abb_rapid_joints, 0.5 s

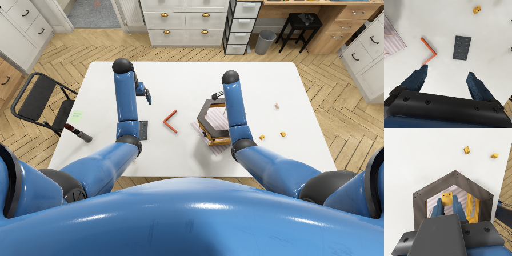R joints -6 25 79 -17 -105 73, 580 -233 247, 0 -29 -96, -95 -30 9, 23. L joints 7 26 88 0 -115 -7, 576 275 301, -1 0 -100, 0 100 0, 94. Torso joints 831. Base. Head 0 64. Camera 92 0 975, 44 0 -90, 0 -100 0
T_ROB_R: MoveAbsJ [-5.5,24.6,79.3,-17.5,-104.9,73.1], vmax, fine, tool0;
T_ROB_R: g_MoveTo 23.5;
T_ROB_L: MoveAbsJ [6.9,26.5,88.0,0.0,-114.5,-6.9], vmax, fine, tool0;
T_ROB_L: g_MoveTo 94.0;
Set_torso [831.0];
Set_base [0.0,0.0,0.0];
Set_head [0.1,64.1];

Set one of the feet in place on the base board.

T_ROB_R: MoveAbsJ [-14.5,17.8,85.0,-32.0,-103.8,42.0], vmax, fine, tool0;
T_ROB_R: g_MoveTo 0.0;
T_ROB_L: MoveAbsJ [6.9,26.4,88.1,0.0,-114.5,-6.9], vmax, fine, tool0;
Set_head [0.2,64.1];
